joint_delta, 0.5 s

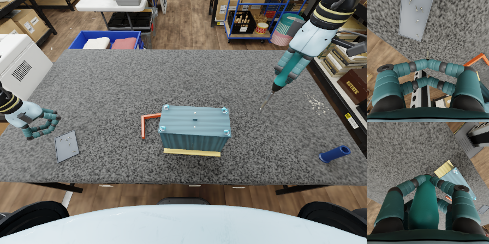R joints 104 62 -82 104 -80 107 89, 453 -284 1160, 3 0 -100, -71 71 -2, 6, tips 22 -11 128, 19 11 129, -19 4 126, -19 -8 127. L joints 92 90 -104 92 -81 80 -41, 387 494 953, -5 -16 -99, 76 -65 7, 0, tips 19 5 109, 19 -6 110, -19 -6 109, -19 6 109. Torso joints 753. Base. Head 0 58. Camera 122 1 1438, 53 0 -85, 0 -100 0

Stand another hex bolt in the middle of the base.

R501500501500500501500494t496519490i500468479m500476483r500527482 L521465558618538565719500t500496497i500506495m500506496r500495496 B500500500
